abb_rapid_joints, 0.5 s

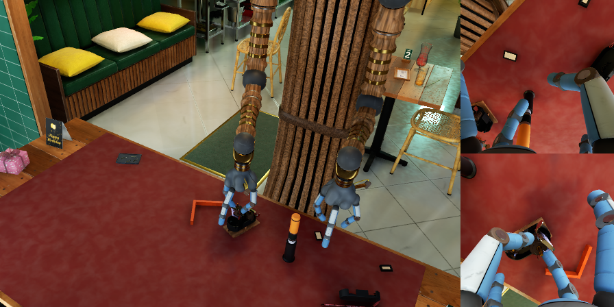R joints 11 3 -35 86 1 -80 118, 558 -50 139, 13 5 -99, -8 -99 -6, 26, tips 0 -21 178, 115 0 177, 0 25 178, -115 0 177. L joints -6 -8 13 104 2 -96 -90, 476 302 192, 0 0 -100, -12 99 0, 55, tips 0 38 179, 145 0 158, 0 -37 179, -146 0 157. Torso joints 702. Base. Camera 1633 504 1267, -71 -40 -58, -51 86 4
T_ROB_R: MoveAbsJ [11.3,3.1,-35.2,85.5,1.3,-79.9,118.5], vmax, fine, tool0;
T_ROB_R: g_MoveTo 26.4;
T_ROB_R: Set_thumb [0.0,-21.2,177.6];
T_ROB_R: Set_index [115.5,-0.2,177.0];
T_ROB_R: Set_middle [-0.1,24.8,177.8];
T_ROB_R: Set_ring [-115.4,-0.1,177.0];
T_ROB_L: MoveAbsJ [-5.8,-7.7,12.8,103.9,1.8,-96.3,-89.7], vmax, fine, tool0;
T_ROB_L: g_MoveTo 55.4;
T_ROB_L: Set_thumb [0.0,37.5,178.9];
T_ROB_L: Set_index [145.4,0.0,157.8];
T_ROB_L: Set_middle [-0.2,-37.5,178.8];
T_ROB_L: Set_ring [-146.1,0.0,157.5];
Set_torso [702.3];
Set_base [0.0,0.0,0.0];

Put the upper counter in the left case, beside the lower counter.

T_ROB_R: MoveAbsJ [10.6,6.5,-41.6,79.5,-3.2,-81.5,146.7], vmax, fine, tool0;
T_ROB_R: g_MoveTo 11.7;
T_ROB_R: Set_thumb [0.0,-8.7,171.2];
T_ROB_R: Set_index [115.2,-0.2,177.1];
T_ROB_R: Set_middle [-0.6,7.9,168.8];
T_ROB_R: Set_ring [-115.2,-0.1,177.1];
T_ROB_L: MoveAbsJ [-5.9,-7.7,12.8,104.0,1.8,-96.3,-89.6], vmax, fine, tool0;
T_ROB_L: Set_thumb [0.0,37.6,179.0];
T_ROB_L: Set_index [145.7,0.0,157.6];
T_ROB_L: Set_middle [-0.2,-37.3,178.9];
T_ROB_L: Set_ring [-146.2,0.0,157.8];
Set_base [-0.1,-0.2,0.0];
